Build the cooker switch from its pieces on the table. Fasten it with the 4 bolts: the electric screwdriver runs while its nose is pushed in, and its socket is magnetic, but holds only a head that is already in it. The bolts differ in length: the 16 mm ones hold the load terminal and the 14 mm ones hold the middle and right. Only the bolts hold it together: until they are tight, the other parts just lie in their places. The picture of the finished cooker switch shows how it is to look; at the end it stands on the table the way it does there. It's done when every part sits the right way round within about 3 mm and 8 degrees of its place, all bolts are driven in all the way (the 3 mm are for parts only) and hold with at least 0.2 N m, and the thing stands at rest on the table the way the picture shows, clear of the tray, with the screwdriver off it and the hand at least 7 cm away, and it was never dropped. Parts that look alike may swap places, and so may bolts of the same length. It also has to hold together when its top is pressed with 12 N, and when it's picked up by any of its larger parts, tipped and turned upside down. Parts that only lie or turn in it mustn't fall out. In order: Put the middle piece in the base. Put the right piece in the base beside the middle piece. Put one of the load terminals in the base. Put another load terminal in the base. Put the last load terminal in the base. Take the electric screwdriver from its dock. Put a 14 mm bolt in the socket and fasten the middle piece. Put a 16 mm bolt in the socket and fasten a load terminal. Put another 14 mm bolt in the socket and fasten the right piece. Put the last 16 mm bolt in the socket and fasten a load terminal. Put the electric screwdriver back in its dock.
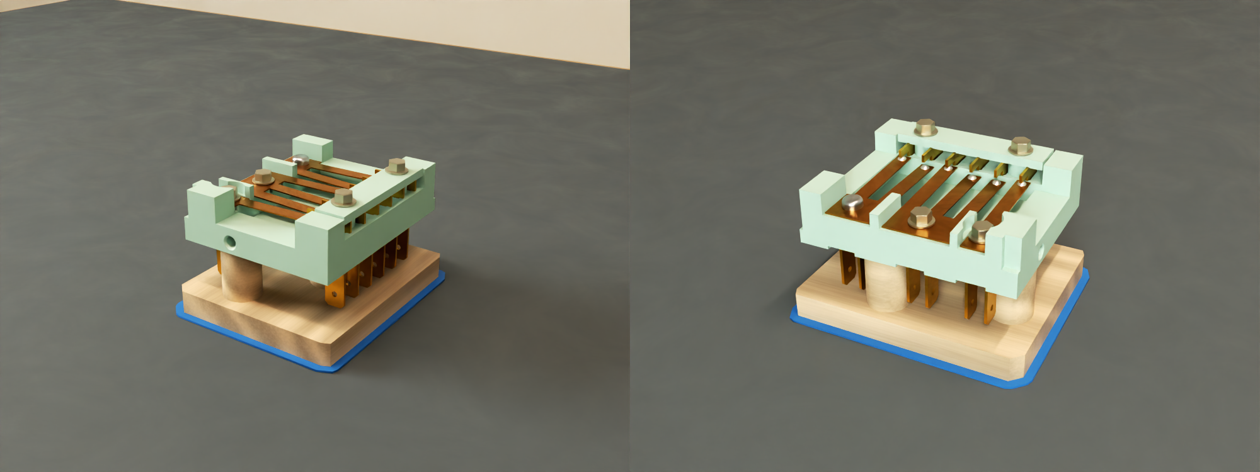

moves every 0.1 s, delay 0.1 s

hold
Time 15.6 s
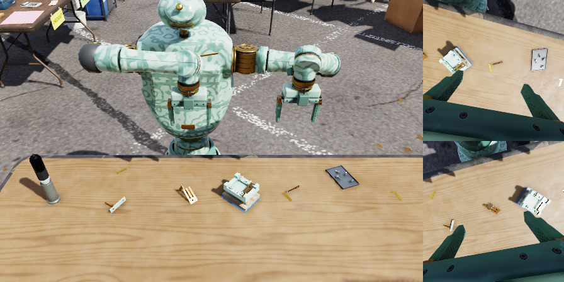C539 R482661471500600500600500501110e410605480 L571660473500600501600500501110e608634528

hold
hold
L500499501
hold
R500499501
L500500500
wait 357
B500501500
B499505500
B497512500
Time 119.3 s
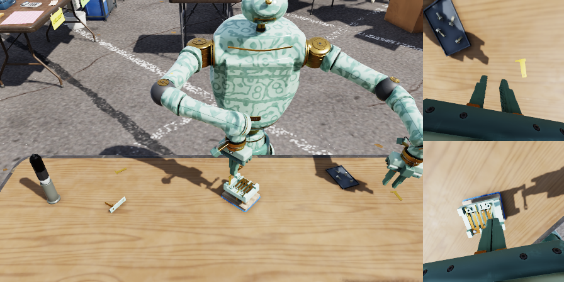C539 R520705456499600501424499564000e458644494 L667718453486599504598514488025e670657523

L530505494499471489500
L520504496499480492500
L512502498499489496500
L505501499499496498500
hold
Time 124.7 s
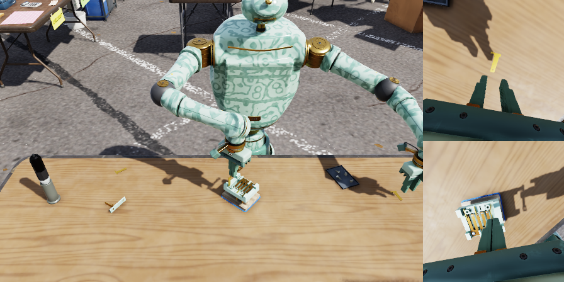C539 R519707456499600501424499565000e458645494 L679721451499600501597500526025e669657522

R500502500
R501501500499500499500
R501501500
R500501500
R500502500
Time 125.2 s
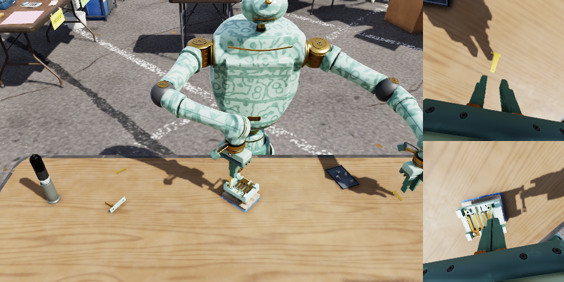C539 R519708456500600500424500565000e458646494 L679721451499600501597500526025e669657522

R500502500
R500502500
R500502501
R499503501
R499504500
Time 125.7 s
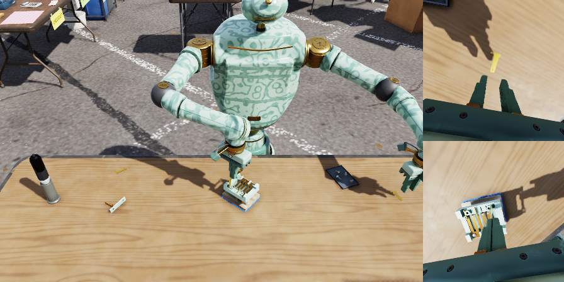C539 R519710456500600500424500564000e458647494 L679721451499600501597500526025e669657522

R499504500
R500504500
R500504500
R500505501
R500505501
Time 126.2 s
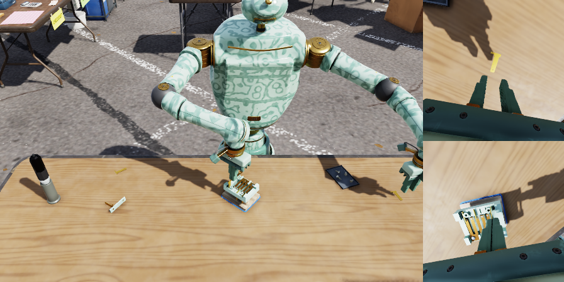C539 R519712456500600500424500565000e458648494 L679721451499600501597500526025e669657522

R500505501500501500500
R500505501
R500505501
R500505500
R501504500
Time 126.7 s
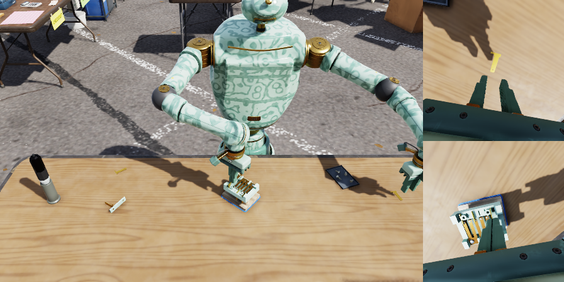C539 R519715456500600500424500565000e458650494 L679721451499600501597500526025e669657522

R500503500
hold
R499501501
R500502502500498500500
R500502502
